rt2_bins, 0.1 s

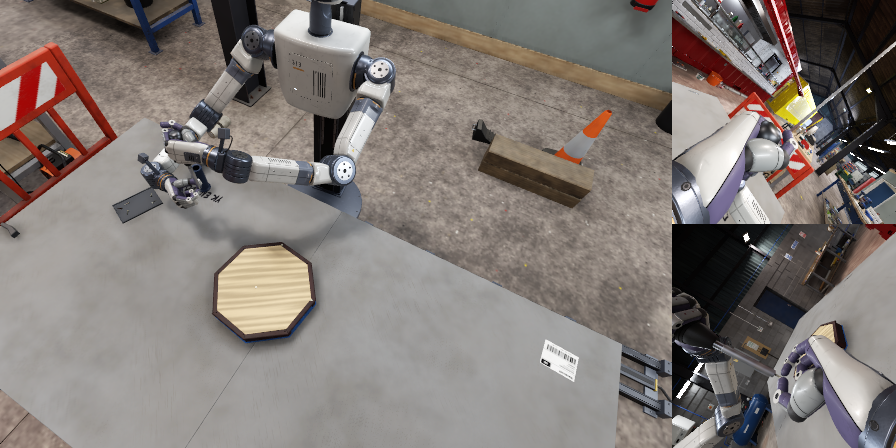R 600 -158 186, -41 89 19, 91 42 1, 0, tips 18 35 106, 19 53 108, 7 45 63, -10 43 56, -22 42 51. L 562 -222 390, -55 -83 5, -83 54 -14, 0, tips 37 -65 102, 20 -35 72, 6 -34 72, -9 -29 68, -21 -28 67. Base. Camera 1071 446 1048, -51 -17 -84, -38 92 5

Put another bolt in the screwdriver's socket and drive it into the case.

0 128 128 128 128 128 128 235 128 129 127 128 128 128 128 128 131 128 128 130 129 126 129 128 128 128 128 128 128 255 128 128 128 128 128 128 128 128 128 128 128 128 128 128 128 128 128 128
